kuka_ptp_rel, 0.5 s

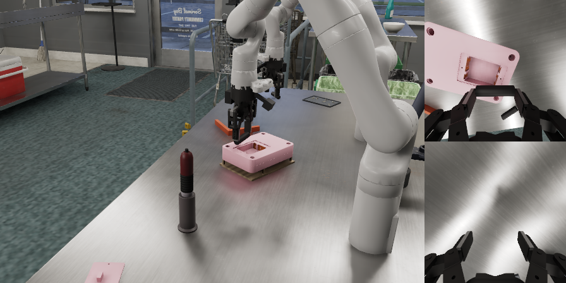R joints -23 33 1 107 -1 41 67, 457 -505 93, 1 0 -100, 67 -74 0, 76. L joints 17 34 -26 99 19 50 142, 435 68 127, 0 -1 -100, 23 97 -1, 66. Camera 152 1186 579, 29 -87 -39, -95 -32 0

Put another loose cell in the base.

R: PTP_REL {A1 -10.42, A2 5.71, A3 1.50, A4 -11.74, A5 -0.97, A6 6.25, A7 8.82}
R: GRIP(79.0)
L: PTP_REL {A1 2.32, A2 3.72, A3 -3.41, A4 -2.51, A5 4.20, A6 0.85, A7 8.35}
L: GRIP(63.6)
